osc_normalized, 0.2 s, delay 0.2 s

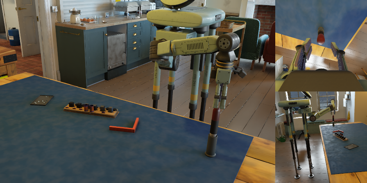R 638 429 263, 0 -1 -100, -95 -31 0, 60. Base. Camera 1690 680 707, -79 -49 -37, -53 85 2

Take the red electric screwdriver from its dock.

[0.002, -0.008, -0.113, 0.000, 0.000, 0.000, 0.00, 0.000, 0.000, 0.000]
